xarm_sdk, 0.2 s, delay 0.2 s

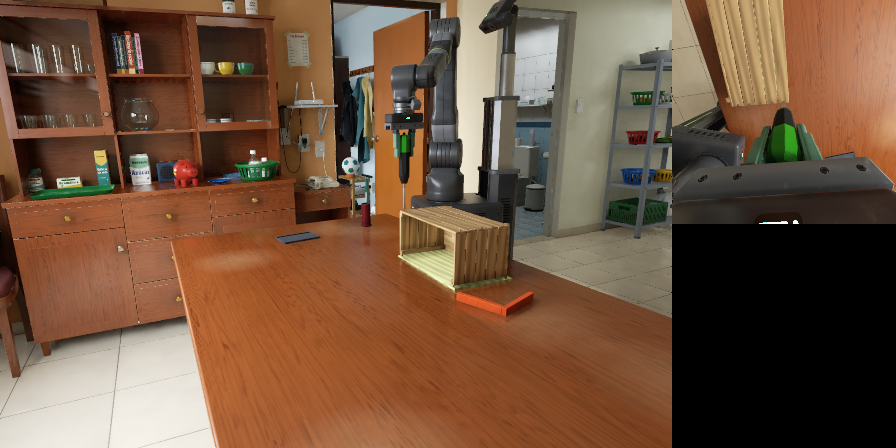R 304 333 1098, 0 -1 -100, 97 26 -1, 35. Base. Camera 626 1699 1210, -7 -97 -23, -100 8 -3
arm.set_servo_cartesian([304.3, 332.7, 1098.4, -179.6, 0.2, 105.1])
arm.set_gripper_position(273)
base.move(0.0, 0.0, 0.0)

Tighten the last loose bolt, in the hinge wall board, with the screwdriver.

arm.set_servo_cartesian([303.7, 333.1, 1096.0, -179.7, 0.2, 105.1])
arm.set_gripper_position(0)
base.move(-0.1, 0.1, 0.0)
